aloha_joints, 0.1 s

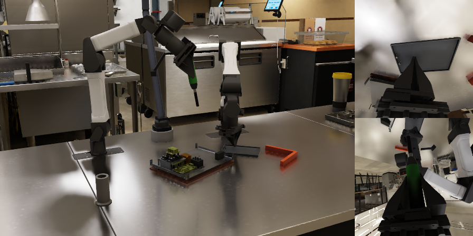R joints 61 -2 72 61 85 -5, 231 37 1077, 28 71 -65, -93 37 0, 30. L joints 28 0 127 52 90 -30, 264 214 785, 2 -2 -100, 85 52 1, 1. Camera 1538 -589 1307, -89 38 -26, 40 92 -2
[0.493, 0.001, 2.213, 0.904, 1.564, -0.528, 0.02, 1.068, -0.032, 1.253, 1.059, 1.477, -0.080, 0.40]

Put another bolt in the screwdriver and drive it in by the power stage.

[0.516, -0.032, 2.246, 0.904, 1.561, -0.797, 0.00, 1.068, -0.032, 1.253, 1.059, 1.477, -0.080, 0.27]
